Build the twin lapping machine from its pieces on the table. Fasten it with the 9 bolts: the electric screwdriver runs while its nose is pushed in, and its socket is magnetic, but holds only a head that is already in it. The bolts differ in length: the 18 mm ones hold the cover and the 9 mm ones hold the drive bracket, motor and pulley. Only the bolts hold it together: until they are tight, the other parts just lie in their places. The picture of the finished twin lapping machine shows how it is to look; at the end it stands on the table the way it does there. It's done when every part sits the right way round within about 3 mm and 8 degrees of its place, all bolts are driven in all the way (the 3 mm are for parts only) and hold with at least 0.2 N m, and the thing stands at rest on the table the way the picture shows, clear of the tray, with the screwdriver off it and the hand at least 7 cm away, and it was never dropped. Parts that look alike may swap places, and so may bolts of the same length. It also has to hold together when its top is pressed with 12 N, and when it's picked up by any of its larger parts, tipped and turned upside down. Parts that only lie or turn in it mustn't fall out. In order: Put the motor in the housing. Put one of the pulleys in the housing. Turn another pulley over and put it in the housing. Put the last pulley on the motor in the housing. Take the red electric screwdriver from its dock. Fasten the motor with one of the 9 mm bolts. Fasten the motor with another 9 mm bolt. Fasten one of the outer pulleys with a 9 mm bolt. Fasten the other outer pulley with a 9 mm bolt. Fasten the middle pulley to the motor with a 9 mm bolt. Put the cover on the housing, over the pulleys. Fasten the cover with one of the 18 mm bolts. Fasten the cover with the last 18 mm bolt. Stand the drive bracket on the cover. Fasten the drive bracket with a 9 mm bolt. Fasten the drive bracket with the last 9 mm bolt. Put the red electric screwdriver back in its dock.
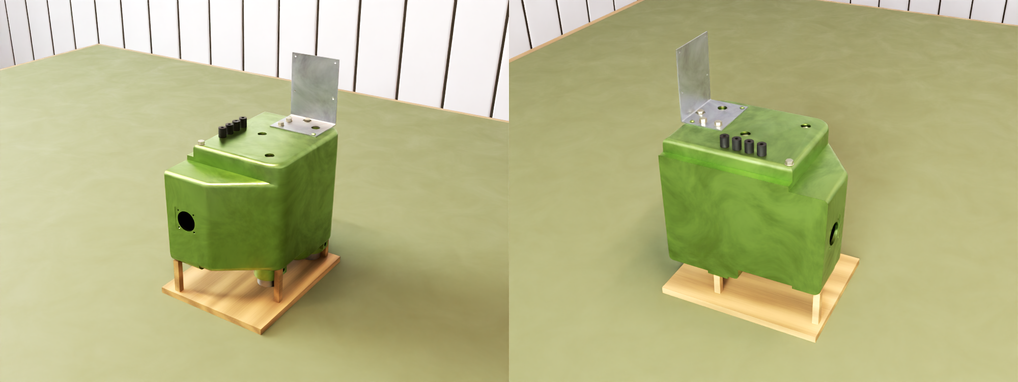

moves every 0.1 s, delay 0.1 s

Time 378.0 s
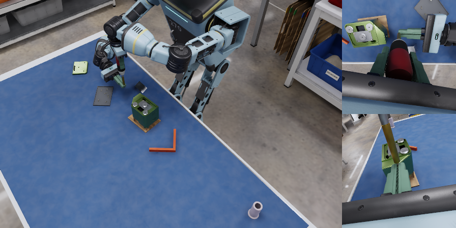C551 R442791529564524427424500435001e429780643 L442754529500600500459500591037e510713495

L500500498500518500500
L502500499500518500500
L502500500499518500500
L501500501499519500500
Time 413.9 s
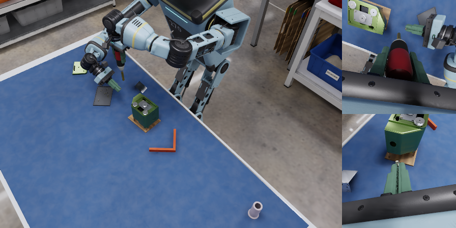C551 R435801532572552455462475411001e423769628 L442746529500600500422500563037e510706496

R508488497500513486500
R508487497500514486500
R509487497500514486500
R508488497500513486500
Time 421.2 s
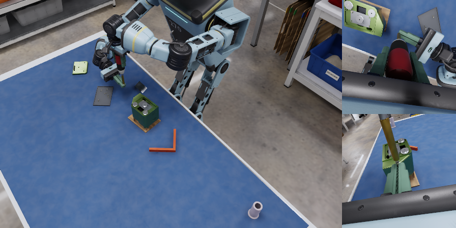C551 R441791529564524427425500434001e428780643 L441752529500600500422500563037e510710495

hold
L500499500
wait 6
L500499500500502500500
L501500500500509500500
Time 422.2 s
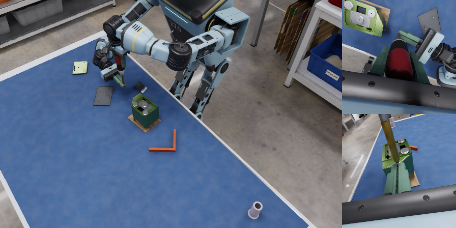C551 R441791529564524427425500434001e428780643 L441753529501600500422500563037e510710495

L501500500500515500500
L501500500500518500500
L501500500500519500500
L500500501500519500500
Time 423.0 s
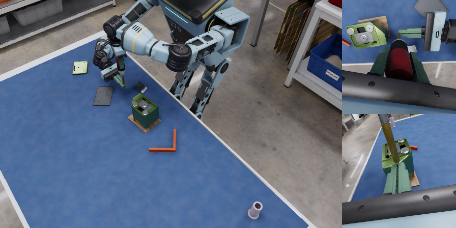C551 R441791530564524427425500434001e428780643 L441753529501600500463500593037e510711495

L501500498500518501500
L502500499500518501500
L501500500499519500500
L500499501499519500500
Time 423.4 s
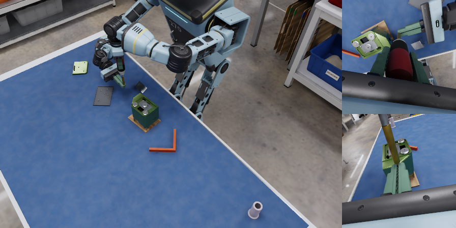C551 R442790529564524427425500434001e428780643 L442754529500600501490499599037e510712495

R500499501 L499499501499518500500
L500500500500518500500
L500500499500511500500
L500500499499490500500
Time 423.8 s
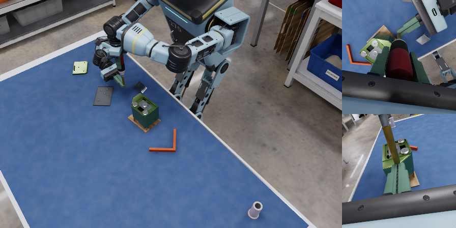C551 R442791530564524427425500434001e428780643 L441754529500600501516499599037e510713495

L500500500499470500500
L500500500499462500500
L500499500499461500500
L500499500499460500500
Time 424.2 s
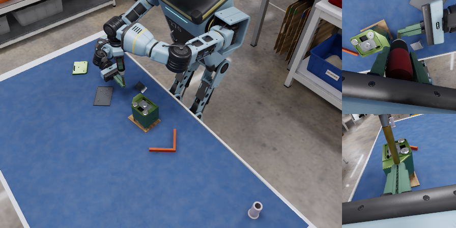C551 R442790530564524427425500434001e428780643 L441754529501600500475500597037e510712495

L500500500499460500500
L500500500499461500500
L500500500500471500500
L500499500500486501500
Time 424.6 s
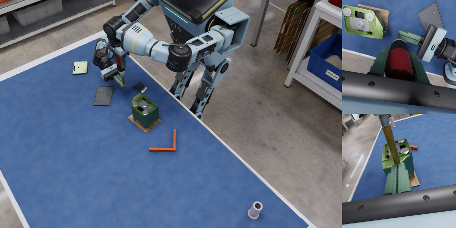C551 R442791530564524427425500434001e428780643 L442754529501600500426500568037e510711495

hold
hold
hold
L500500500e499506500
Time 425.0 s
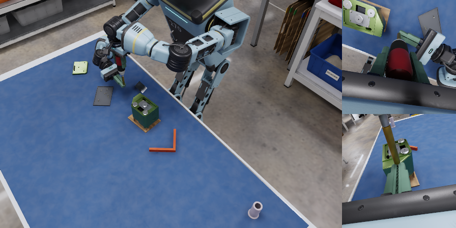C551 R441790530564524427425500434001e428780643 L442754529500600500422500562037e510711495

hold
hold
hold
R500500500499500500514
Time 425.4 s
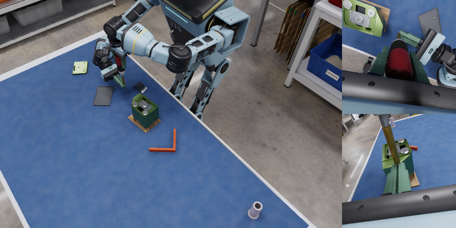C551 R442791530564524427425500434001e428780643 L442754529500600500422500563037e510713495

R500500500499500500512 L500499500
hold
hold
hold
hold
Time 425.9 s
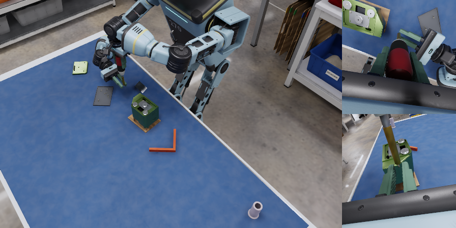C551 R441791530564524427425500434013e428780643 L442754529500600500422500563037e510713495

hold
hold
hold
hold
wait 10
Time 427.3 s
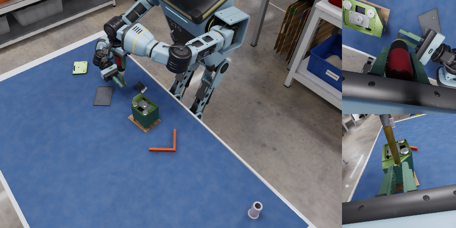C551 R441791530564524427425500434013e428780643 L442754529500600500422500563037e510713495

hold
hold
hold
hold
hold
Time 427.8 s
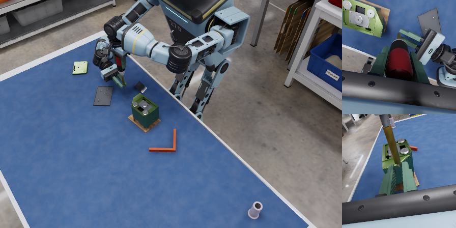C551 R441791530564524427425500434013e428780643 L442754529500600500422500563037e510713495

hold
hold
hold
hold
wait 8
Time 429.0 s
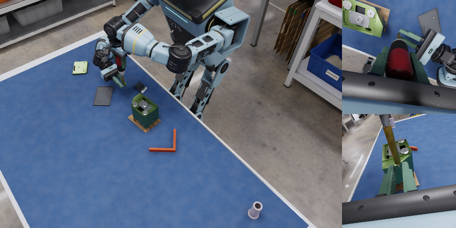C551 R441791530564524427425500434013e428780643 L442754529500600500422500563037e510713495

hold
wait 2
R499499503 L500498500
R496498506 L500497500
R491497511 L500495500
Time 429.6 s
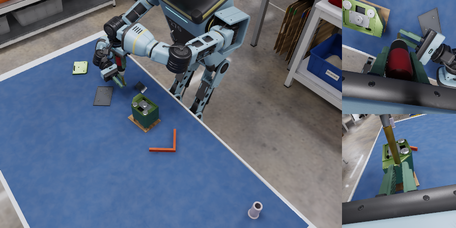C551 R441790530564524427425500434013e428780644 L442754529500600500422500563037e510713495

R486496516 L501494499500501500500
R485498518500497502500 L503495496500503500500
R486500517500495505500 L506497491500506499500
R488504513500492508500 L510500485500510499500
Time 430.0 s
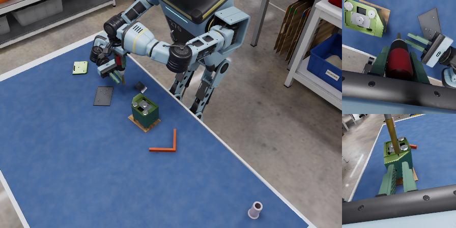C551 R436789536565524428426499433013e426779648 L442752528500600500423500564037e510712495

R489508509499489511500 L513503480500513500500
R492511506499487512500 L515506477500515500500
R493511505499487513500 L515507476500516500500
R492511506500487513500 L515506476500517500500
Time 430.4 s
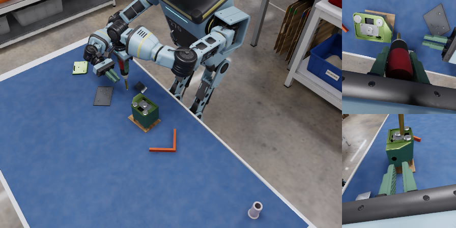C551 R432792540570532436435489424013e423775645 L446753521500600500434500575037e516714489

R492511507500487513500 L516505477500517500500
R492512507499487513500 L515505478500515500500
R492513507499486513500 L513505479500513500500
R491512507500486514500 L509504484500510500500
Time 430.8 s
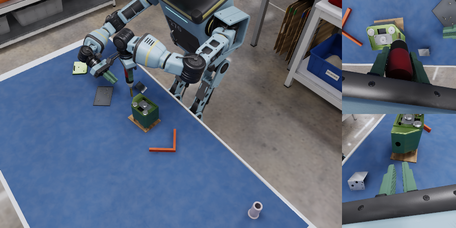C551 R428797543574547451457476413013e421770639 L454757510500600500457500590037e524716483

R490512506500487514500 L506502491500507500500
R490512507499487513500 L503500496499504500500
R491512507499487513500
R490511507499487513500 L500498500500500500500
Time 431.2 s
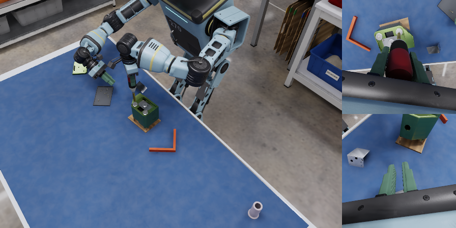C551 R423802546572561465481469407013e419766634 L457758505500600500468500595037e528718481

R490511506499487513500
R490512506500487513500
R490512505500487513500
R489512506499487513500
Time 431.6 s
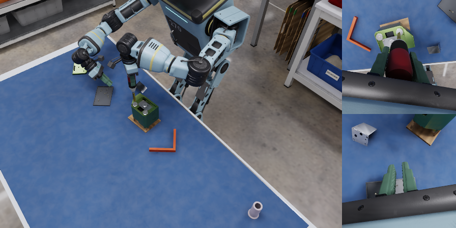C551 R419807548564573478506466406013e418762630 L457758505500600500468500595037e528717481

R489512506499487514500
R489512506499487514500
R489511506499487513500
R488511506500487513500
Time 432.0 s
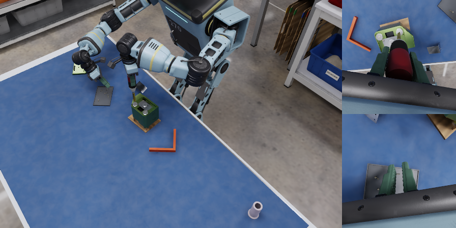C551 R415812550552585488531468410013e418760627 L457758505500600500468500595037e528717481

R488511506500487513500
R488510505499487513500
R487510505499487513500
R488510505499487513500
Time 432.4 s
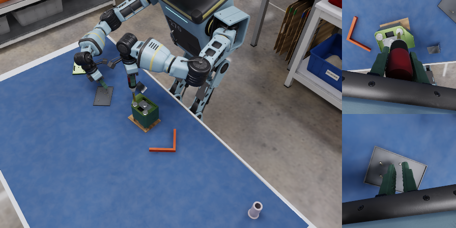C551 R409817553536593495553475419013e417758627 L457758505500600500468500595037e528717481

R489511504499487513500
R488511504499487513500
R488510505499487513500
R488509505499488513500
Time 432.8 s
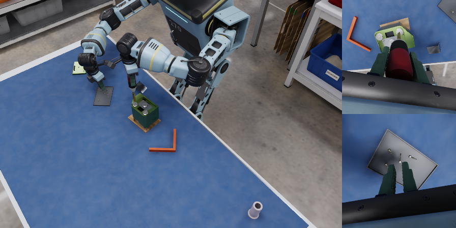C551 R404822554518598499572486431013e416757628 L457758505500600500468500595037e528717481

R489509504499489512500
R492507503500491508500
R496504501500494505500
R498502501500497503500
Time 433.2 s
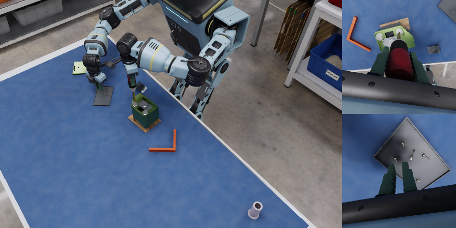C551 R400825556502600500583498444013e416757630 L457758505500600500468500595037e528717481

hold
hold
hold
hold
hold
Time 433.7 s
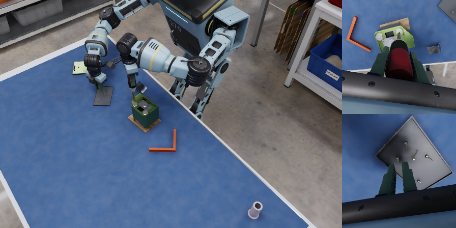C551 R399826556499600500585500447013e416757631 L457758505500600500468500595037e528717481

hold
hold
hold
hold
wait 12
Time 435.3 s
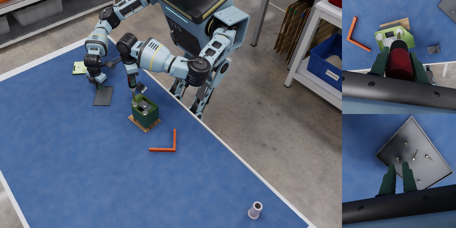C551 R399826556500600500585500447013e416757631 L457758505500600500468500595037e528717481

hold
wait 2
R500502500500501500500
R500504500500501500503
R501505500500502500500
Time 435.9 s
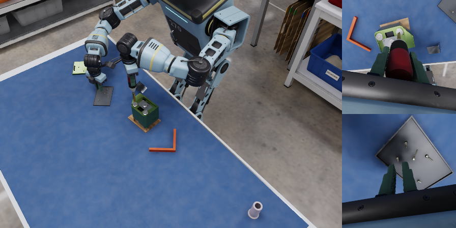C551 R399826556500600500584500446013e416757631 L457758505500600500468500595037e528717481

R501505500500502500493
R500505500
R500505500500501500500
R500505500500502500500
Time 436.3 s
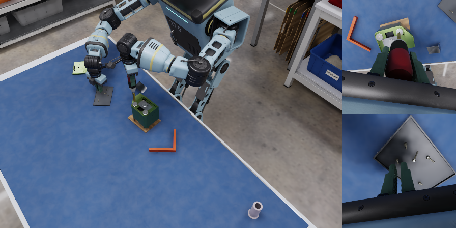C551 R399828556500600500583500444009e416758630 L457758505500600500468500595037e528717481

R501505500
R501505500
R501505500
R500505500
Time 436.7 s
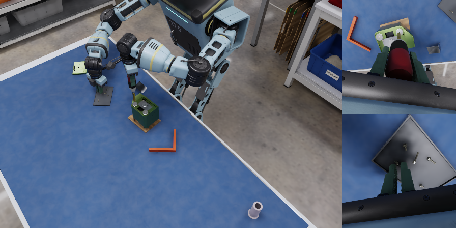C551 R400831556500600500582500443009e417759630 L457758505500600500468500595037e528717481

R500504500
R500500500
hold
hold
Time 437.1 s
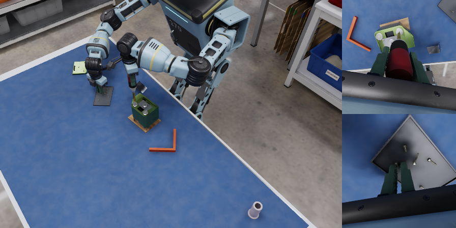C551 R400831556500600500582500443009e417760630 L457758505500600500468500595037e528717481

hold
hold
hold
hold
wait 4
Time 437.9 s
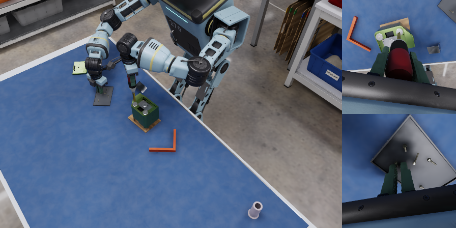C551 R400831556500600500582500443009e417760630 L457758505500600500468500595037e528717481

R500500500500500500491
hold
hold
hold
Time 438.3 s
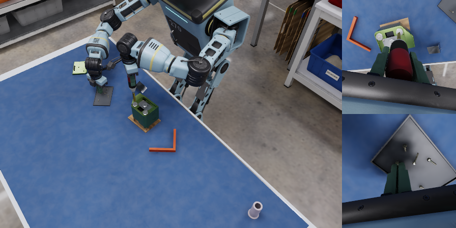C551 R400831556500600500582500443001e417760629 L457758505500600500468500595037e528717481

hold
R500500501
hold
hold
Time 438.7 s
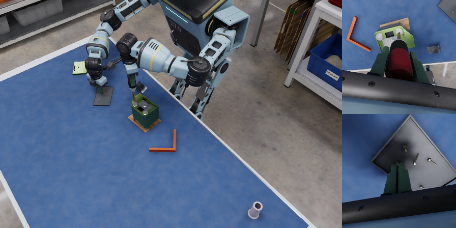C551 R400831556500600500582500443001e417760630 L457758505500600500468500595037e528717481

hold
hold
hold
hold
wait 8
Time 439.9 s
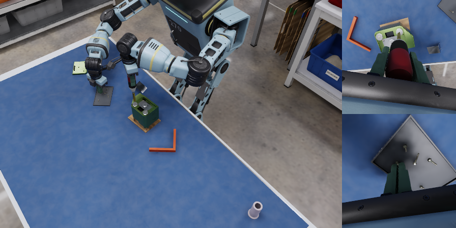C551 R400831556500600500582500443001e417760630 L457758505500600500468500595037e528717481

hold
hold
hold
hold
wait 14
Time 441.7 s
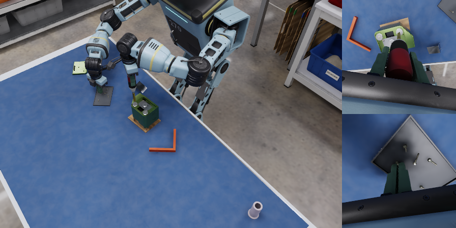C551 R400831556500600500582500443001e417760630 L457758505500600500468500595037e528717481

hold
L500501500
L500503500
L500504501
L500504501
L500504501
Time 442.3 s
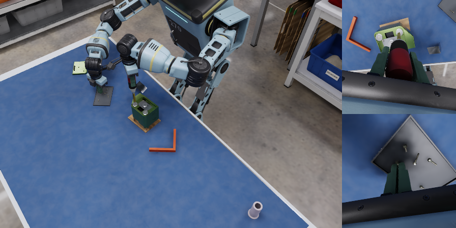C551 R400831556500600500582500443001e417760630 L457760505500600500468500595037e528718480

L500504500
L500504500
L500504500
L501504500
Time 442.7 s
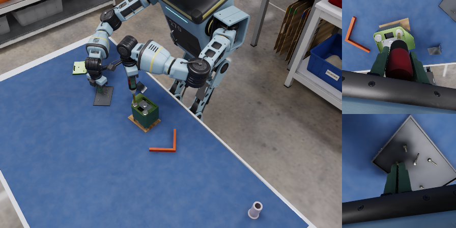C551 R400831556500600500582500443001e417760630 L457762505500600499468500595037e529719480

L500499500
hold
L500499500
hold
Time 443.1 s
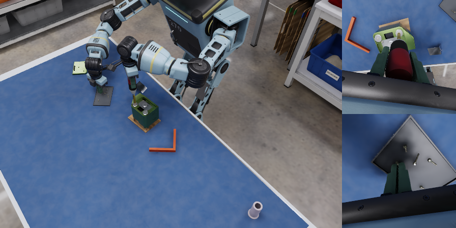C551 R400831556500600500582500443001e417760630 L457762505500600500468500595037e529720480

hold
hold
hold
hold
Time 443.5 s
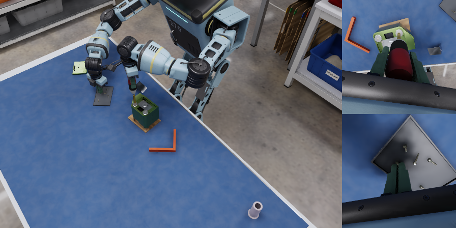C551 R400831556500600500582500443001e417760630 L457762505500600500468500595037e529720480

hold
hold
hold
hold
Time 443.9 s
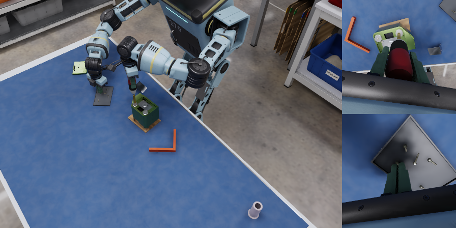C551 R400831556500600500582500443001e417760630 L457762505500600500468500595037e529720480

hold
hold
hold
hold
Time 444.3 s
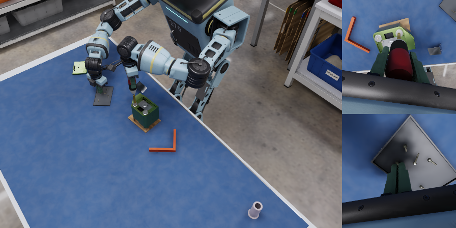C551 R400831556500600500582500443001e417760630 L457762505500600500467500595037e529720480

hold
hold
L500500501
hold
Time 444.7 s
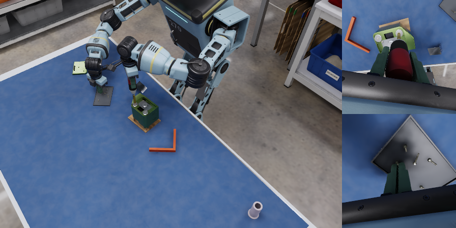C551 R400831556500600500582500443001e417760630 L457762505500600500468500595037e529720480

L500501502
hold
L500500501
hold
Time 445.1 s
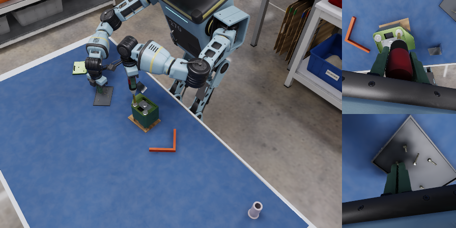C551 R400831556500600500582500443001e417760630 L457763506500600499468501595037e528720480

hold
hold
L500499500
hold
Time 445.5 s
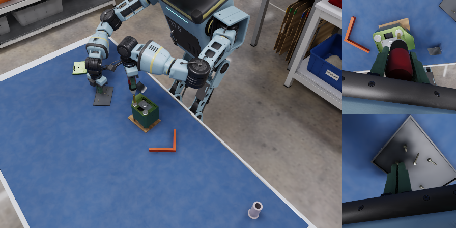C551 R400831556500600500582500443001e417760630 L457763506500600499468501595037e528720480

hold
Le499507500
hold
L500499500
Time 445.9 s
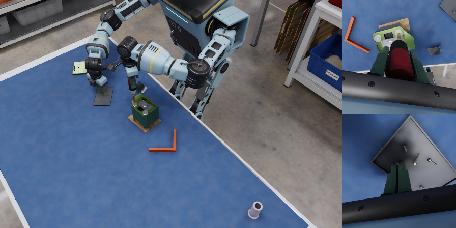C551 R400831556500600500582500443001e417760630 L457763506500600500467500595037e528721480

hold
hold
hold
hold
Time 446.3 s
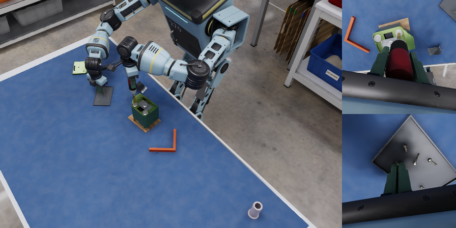C551 R400831556500600500582500443001e417760630 L457763506500600500468500595037e528722480

hold
hold
hold
hold
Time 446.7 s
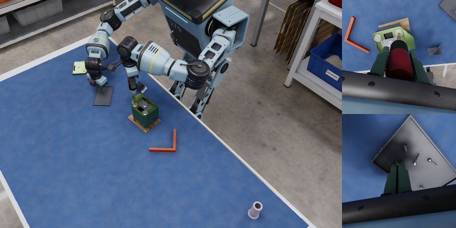C551 R400831556500600500582500443001e417760630 L457763506500600500468500595037e528722480

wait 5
L500501500
L500504500
L501506500
L501506500
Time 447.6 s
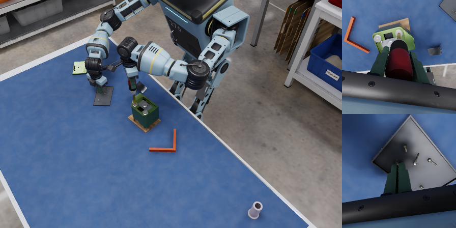C551 R400831556500600500582500443001e417760630 L456764506500600499468501595037e528722480

L500507500
L500506500
L500506500
L500506500
